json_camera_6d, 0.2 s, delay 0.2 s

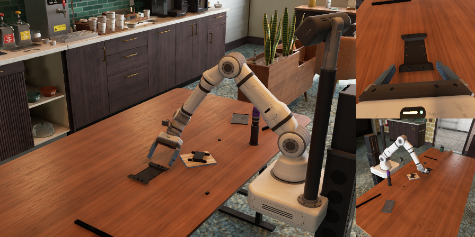R -82 185 1861, -44 85 -30, -81 -23 54, 110. Base. Camera 930, 0 -92 -39
{"arm": {"position": [-0.082, 0.185, 1.861], "rotation": [-0.386, -0.479, -0.789, -0.811, -0.231, 0.537], "gripper": 0.110}, "base": [0.000, 0.000, 0.000]}

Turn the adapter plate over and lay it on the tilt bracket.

{"arm": {"position": [-0.084, 0.196, 1.861], "rotation": [-0.386, -0.479, -0.789, -0.811, -0.232, 0.537], "gripper": 0.110}, "base": [0.000, 0.000, 0.000]}
